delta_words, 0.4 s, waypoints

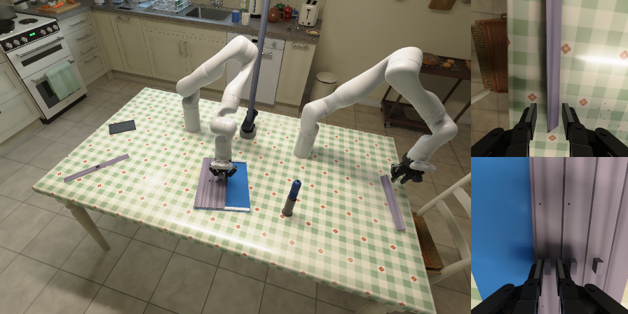R -25 902 753, -1 100 0, -100 -1 6, 17. L 793 843 720, 0 100 0, -98 0 19, 34. Camera 1705, 3 71 70, 100 -4 0

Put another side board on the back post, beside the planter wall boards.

R right 2 ccw 1 close 5 L right 0
